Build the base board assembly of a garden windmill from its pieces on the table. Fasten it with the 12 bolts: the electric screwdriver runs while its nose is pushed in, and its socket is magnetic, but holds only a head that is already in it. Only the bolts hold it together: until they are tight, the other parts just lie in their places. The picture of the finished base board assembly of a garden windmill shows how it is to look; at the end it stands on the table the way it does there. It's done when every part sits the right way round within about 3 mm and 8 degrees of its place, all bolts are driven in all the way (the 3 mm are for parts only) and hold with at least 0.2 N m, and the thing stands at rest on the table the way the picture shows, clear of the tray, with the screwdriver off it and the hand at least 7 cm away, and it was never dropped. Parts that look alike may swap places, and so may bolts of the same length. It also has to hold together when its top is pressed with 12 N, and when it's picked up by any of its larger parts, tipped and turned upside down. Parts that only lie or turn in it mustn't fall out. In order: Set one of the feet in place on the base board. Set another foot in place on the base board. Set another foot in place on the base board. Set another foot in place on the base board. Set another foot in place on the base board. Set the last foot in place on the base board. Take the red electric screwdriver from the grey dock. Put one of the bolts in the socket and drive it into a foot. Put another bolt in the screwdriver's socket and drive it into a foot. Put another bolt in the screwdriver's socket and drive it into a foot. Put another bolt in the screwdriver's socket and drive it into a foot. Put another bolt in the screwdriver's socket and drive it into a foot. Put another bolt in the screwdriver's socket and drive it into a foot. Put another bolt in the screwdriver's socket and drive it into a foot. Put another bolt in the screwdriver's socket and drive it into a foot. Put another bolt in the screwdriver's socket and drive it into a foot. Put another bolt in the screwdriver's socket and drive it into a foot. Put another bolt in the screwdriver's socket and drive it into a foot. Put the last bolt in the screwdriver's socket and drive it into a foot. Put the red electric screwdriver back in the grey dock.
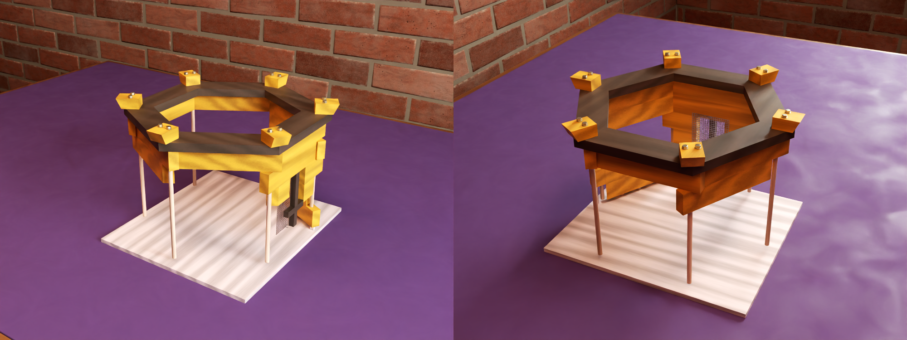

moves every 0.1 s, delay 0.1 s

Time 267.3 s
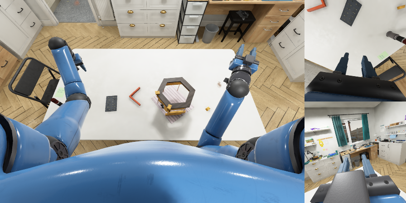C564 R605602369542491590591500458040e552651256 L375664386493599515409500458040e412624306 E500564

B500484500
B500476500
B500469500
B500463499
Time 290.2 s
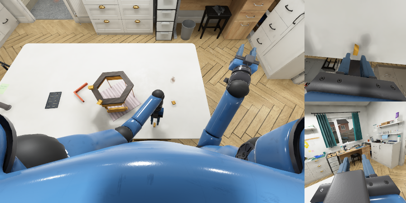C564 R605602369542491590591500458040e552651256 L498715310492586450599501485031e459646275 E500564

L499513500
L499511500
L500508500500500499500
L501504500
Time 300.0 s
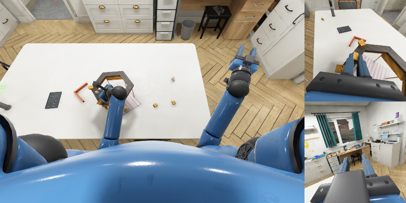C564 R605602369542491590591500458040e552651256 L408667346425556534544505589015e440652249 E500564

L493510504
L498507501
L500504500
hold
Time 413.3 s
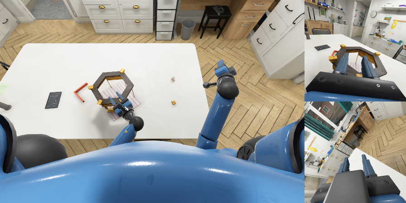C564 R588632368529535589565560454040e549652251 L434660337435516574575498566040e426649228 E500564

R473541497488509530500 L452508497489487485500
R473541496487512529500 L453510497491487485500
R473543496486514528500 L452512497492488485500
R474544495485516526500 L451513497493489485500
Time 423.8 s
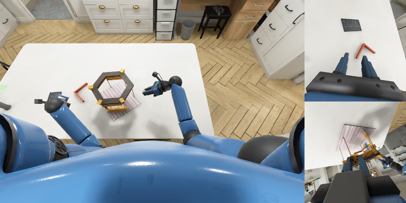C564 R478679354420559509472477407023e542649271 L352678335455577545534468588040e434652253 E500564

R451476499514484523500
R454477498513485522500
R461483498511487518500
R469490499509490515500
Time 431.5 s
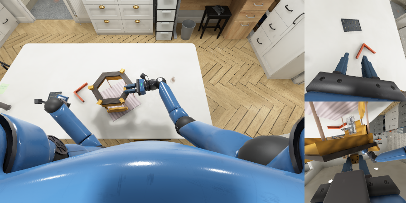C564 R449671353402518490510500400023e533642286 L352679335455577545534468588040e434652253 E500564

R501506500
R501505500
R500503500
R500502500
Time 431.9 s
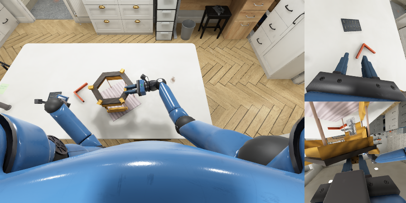C564 R449673353402517490510500400023e533641287 L352679335455577545534468588040e434652253 E500564

R500501500
hold
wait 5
R500501500500500500516
hold
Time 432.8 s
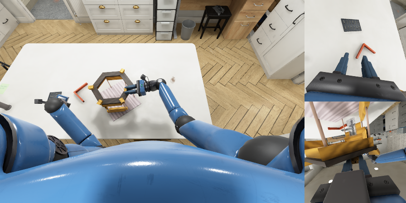C564 R449674354402517490510500400023e533641287 L352678335455577545534468588040e434652253 E500564

hold
hold
hold
hold
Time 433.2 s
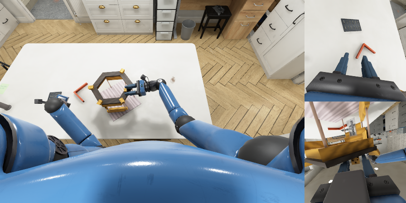C564 R449674354402517490510500400039e533641287 L352679335455577545534468588040e434652253 E500564

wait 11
R500497500
R501494500
R500488500
R499482500
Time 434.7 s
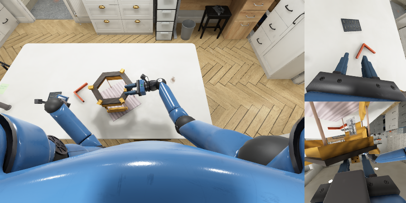C564 R449673354402517490510500400039e533641287 L352679335455577545534468588040e434652253 E500564

R499478499500500499500
R500476499500500498500
R499480499501500493500
R498486499502500487500
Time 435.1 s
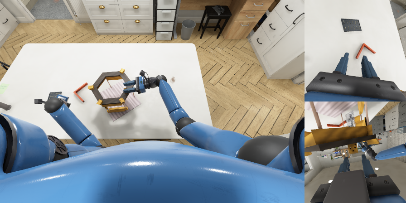C564 R449664354402519491510500400039e534643285 L352679335455577545534468588040e434652253 E500564

R497494499502500480500
R497500499502500474500
R497503500503500471500
R497504500503500469500
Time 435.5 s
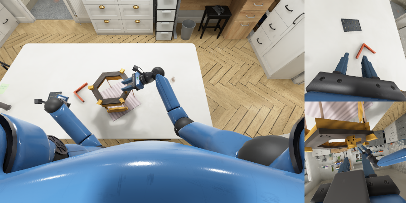C564 R448661353412546492509500400039e531642285 L352678335455577545534468588040e433652253 E500564

R498504500503500468500
R499504500503499468500
R500504500503499468500
R500503500504500468500
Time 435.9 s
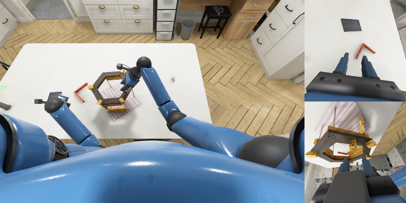C564 R447663353443582494510500400039e521636291 L352678335455577545534468588040e434652253 E500564

R501501500504500468500
R501500500503500468500
R501499500503500471500
R501498500503500475500
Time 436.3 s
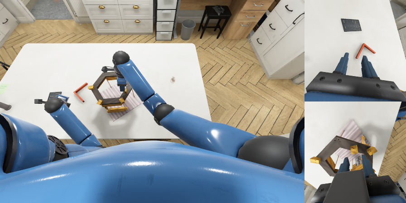C564 R447664353487599499510500400039e505625296 L352678335455577545534468588040e434652253 E500564

R501499500502500482500
R501499500501499489500
hold
R501500500500500499500
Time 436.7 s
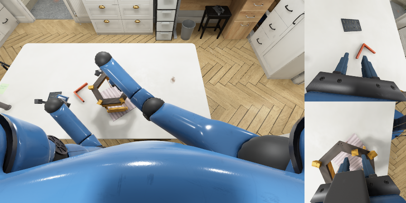C564 R448663353516599502510500401039e496616297 L352679335455577545534468588040e434652253 E500564

R501500500
hold
hold
hold
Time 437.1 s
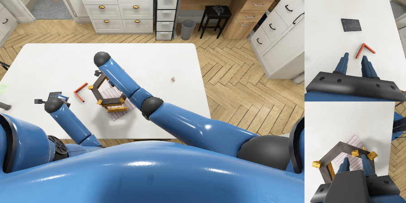C564 R448663353517599502510500401039e495615298 L352678335455577545534468588040e434652253 E500564

hold
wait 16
R500501500
R500504500
R500509500
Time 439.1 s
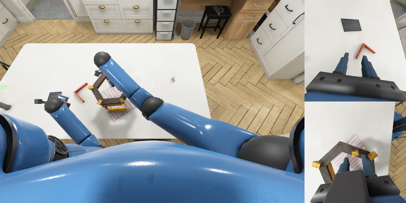C564 R448663353517599502510500401039e495615298 L352679335455577545534468588040e434652253 E500564

R499513500
R500516500
R500517500501500500500
R500515500
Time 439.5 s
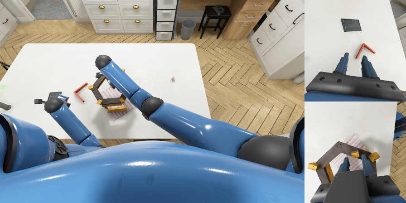C564 R448668354517599502510500401039e495616297 L352679335455577545534468588040e434652253 E500564

R500511499
R500507499
R500504499
hold
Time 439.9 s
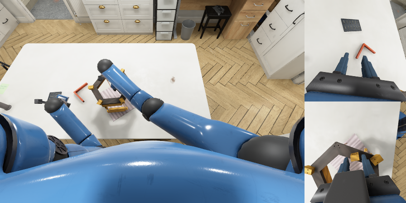C564 R448674353517598502510501401039e495616297 L352679335455577545534468588040e434652253 E500564

hold
R500500500500500500460
hold
hold
hold
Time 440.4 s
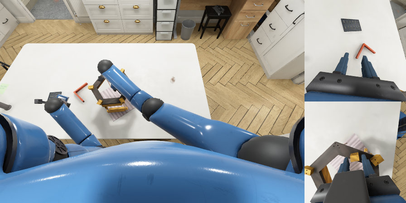C564 R448675353517598502510501401039e495616297 L352679335455577545534468588040e434652253 E500564

hold
hold
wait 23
R500497500
R500494500
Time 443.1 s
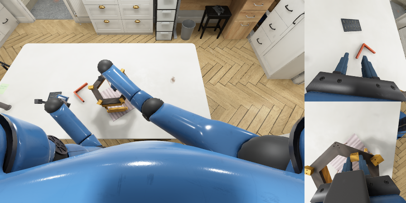C564 R448674353517598502510501401023e495616297 L352679335455577545534468588040e434652253 E500564

R500489500500500501500
R501485501499500502500
R502486502499500507500
R502489504498500514500
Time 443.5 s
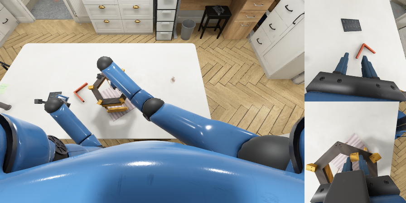C564 R448669354514599502510500401023e496617297 L352679335455577545534468588040e434652253 E500564

R505494507498500521500
R507498509497500527500
R508501510496500531500
R507501511496500533500
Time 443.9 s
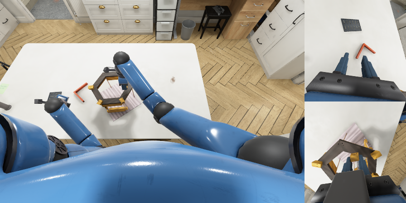C564 R450667357480598498510500401023e507626297 L352679335455577545534468588040e434652253 E500564

R507500510497500533500
R507500510497500533500
R507500510496500533500
R508499509496500533500
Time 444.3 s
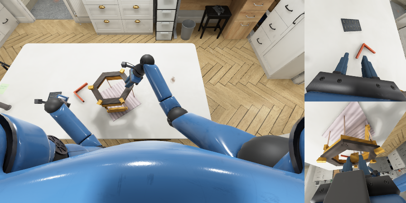C564 R453667362436576493510500401023e523635295 L352678335455577545534468588040e434652253 E500564

R509497510497501533500
R510497510497501532500
R510499509497500528500
R508502508498500523500
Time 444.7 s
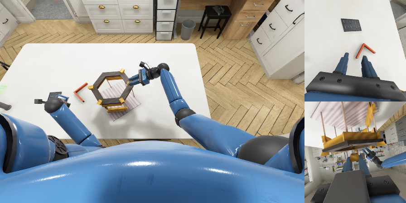C564 R457667366408537491510500400023e533637294 L352678335455577545534468588040e433652253 E500564

R505505506499500516500
R503508503499500508500
R501507500499500503500
R500505499
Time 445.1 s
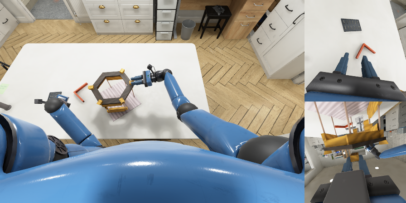C564 R459669368402518490510500401023e535634300 L352679335455577545534468588040e434652253 E500564

R500503499
hold
hold
hold
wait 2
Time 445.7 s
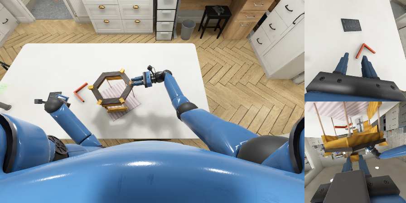C564 R459671368402517490510500400023e535633301 L352679335455577545534468588040e434652253 E500564

R500499500
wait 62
R500501500
R500502500
R500503500
R500504500
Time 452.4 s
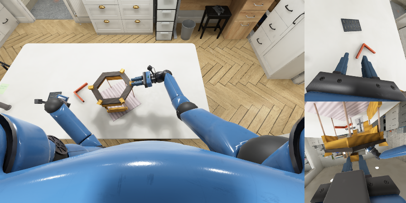C564 R459671368402517490510500401023e534633301 L352678335455577545534468588040e434652253 E500564

R500505501
R500504501
R501503500
R501503500
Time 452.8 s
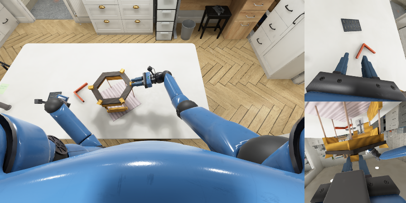C564 R459673368402517490510500401023e534632303 L352679335455577545534468588040e434652253 E500564

hold
R500501500
hold
hold
hold
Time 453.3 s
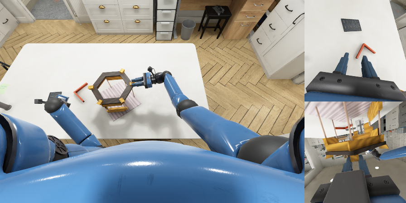C564 R459674368402517490510500401023e534631303 L352678335455577545534468588040e434652253 E500564

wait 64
R500501500500501500517
hold
hold
hold
hold
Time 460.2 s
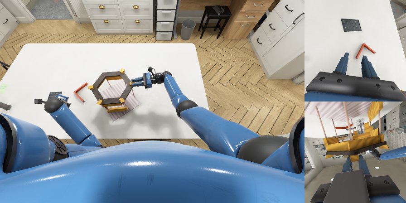C564 R459674368402517491509500400023e534632303 L352678335455577545534468588040e434652253 E500564

hold
hold
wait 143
R500498500 L500497500501500501500
R500495499 L499492501502500502500
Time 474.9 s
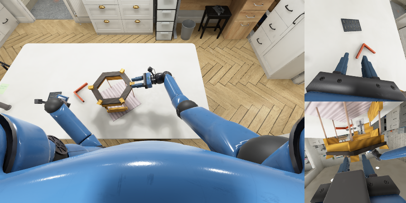C564 R459674368402517491509500400040e534632302 L352679335455577545534468588040e434652253 E500564

R500490499 L498482502504500504500
R500483499 L496468503508500508500
R501477500501500499500 L495456504512500512500
R502474500504500499500 L494448504514500513500
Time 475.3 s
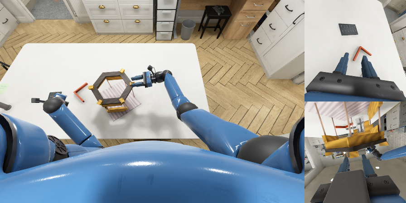C564 R459670368402517491509500400040e535634300 L351670336449570550537465586040e435652252 E500564

R504475502509500498500 L494443505514500514500
R508480505515500496500 L494442505515500515500
R511485507522500493500 L495442505515500515500
R513487509528500491500 L494443505515500515500
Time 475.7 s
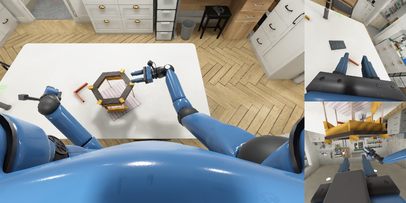C564 R461659369403522494509513401040e536637296 L348646338437546563545456577040e437652250 E500564

R515489510530500490500 L494443505515500515500
R516490511531500489500 L494443505515500515500
R517491511531500488500 L496445505514500515500
R517489512531499486500 L498450503513500513500
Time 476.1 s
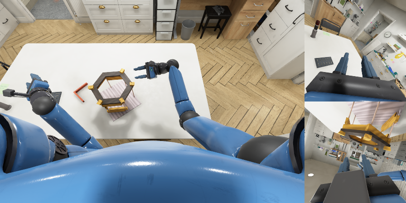C564 R468654374407537507514553416040e538640291 L346621340430516570556451567040e436652251 E500564

R518488512530499485500 L499460502511500510500
R519488512530499485500 L499473502507500507500
R519489512529499483500 L499485501504500504500
R519488513528499482500 L499494500
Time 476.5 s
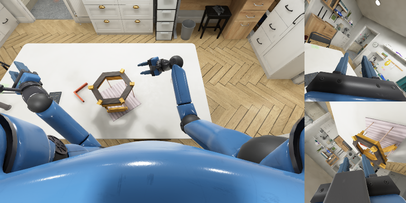C564 R476649379417549527531580449040e540642288 L345604342429494571563450559040e434652253 E500564

R519486514528498481500
R519486514527498480500 L500500500
R520486513525498479500
R522486514524499477500
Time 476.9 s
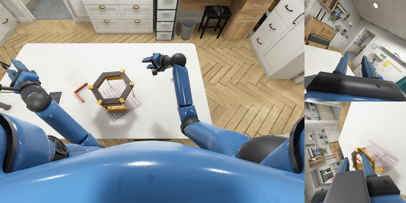C564 R484644385431555547556582486040e540643286 L345602342429492570564450558040e433651254 E500564

R523486514524499476500
R522485513522498475500
R522485513521498474500
R522484514520499473500
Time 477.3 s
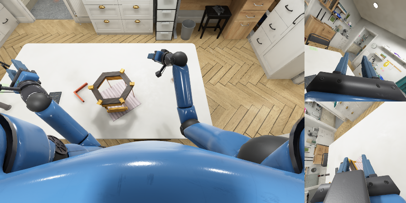C564 R494637391450556566581556513040e539643284 L345602342429492570564450558040e433652254 E500564

R522485513517499473500
R520485511515499475500
R516488509511500480500
R511492506507500487500
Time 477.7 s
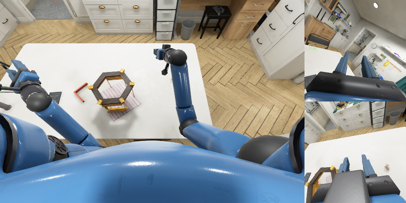C564 R504631397471552580596515525040e538643285 L345602342429492570564450558040e433652254 E500564

R506495503504500493500
R503498501
hold
R500500500500500500500
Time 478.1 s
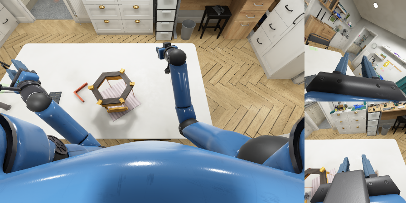C564 R507628398477550584597500526040e537643285 L345602342429492570564450558040e433652254 E500564

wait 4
B500501500
B500505500
B500509500
B500513500
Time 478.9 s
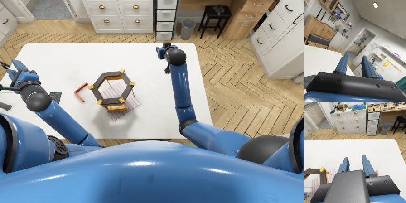C564 R507628398477550584597500526040e537643285 L345602342429492570564450558040e432652254 E500564

L497501500500500500500 B500517500
B500521500
B500524500
B500528500
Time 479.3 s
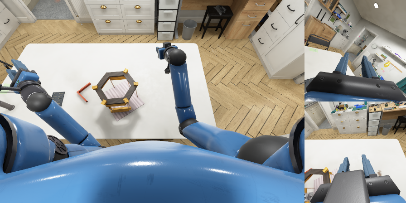C564 R507628398477550584597500526040e537643285 L345602342429492570564450558040e433652254 E500564

B500532500
B500535500
B500538500
B500541500
